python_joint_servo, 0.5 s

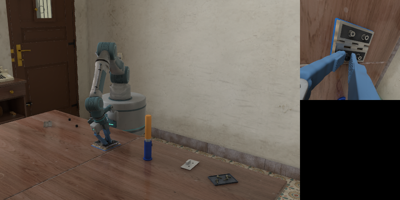R joints -29 54 82 13 63 -63, 505 320 800, -36 3 -93, -93 11 36, 14. Torso joints 142. Base. Camera 1737 1486 1505, -78 -56 -27, -59 81 1
arm.servo_j([-0.503, 0.940, 1.428, 0.232, 1.095, -1.091])
arm.gripper.move(0.014)
torso.move(0.142)
base.move(0.000, 0.000, 0.000)

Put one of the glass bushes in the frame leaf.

arm.servo_j([-0.505, 0.951, 1.423, 0.232, 1.091, -1.090])
arm.gripper.move(0.029)
